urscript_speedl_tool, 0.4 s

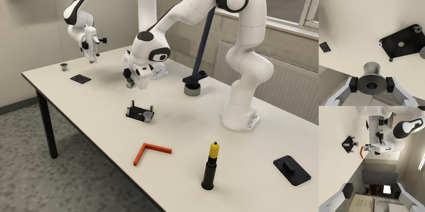R -329 560 1490, 67 15 -73, 9 -99 -12, 68. L -114 630 1243, -25 92 29, 55 39 -74, 50. Camera 818, 2 53 85, 100 -4 0

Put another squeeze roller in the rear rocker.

speedl(in_tool([0.107, -0.097, -0.179, 0.70, -0.03, 0.06]), a=5) # right
rq_move(37) # right
speedl(in_tool([0.052, -0.004, 0.123, -0.66, 0.07, 0.06]), a=5) # left
rq_move(129) # left
